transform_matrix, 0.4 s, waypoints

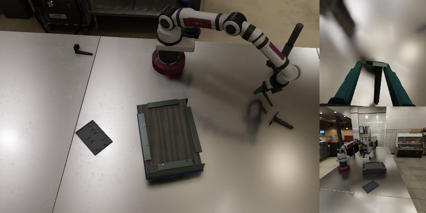R 186 442 56, -32 -14 -94, -36 93 -1, 47. Camera 981 36 1108, -54 -5 -84, -8 100 0
matrix: -0.876 -0.360 -0.322 0.186 -0.333 0.933 -0.136 0.442 0.349 -0.012 -0.937 0.056; gripper: 0.047

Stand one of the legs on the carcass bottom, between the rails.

matrix: -0.986 -0.023 -0.165 0.278 0.035 0.941 -0.338 0.359 0.163 -0.339 -0.927 0.120; gripper: 0.037
